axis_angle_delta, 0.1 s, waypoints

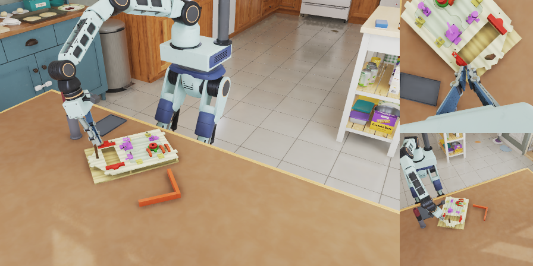R 651 23 56, -11 23 -97, 88 47 1, 6. Base. Camera 1338 923 773, -71 -46 -54, -54 84 0

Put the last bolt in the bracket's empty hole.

position: 0.0 0.0 0.1; rotation: 0.51 0.44 -0.74 0.7; gripper: 0.4
base: 0.0 0.0 0.0
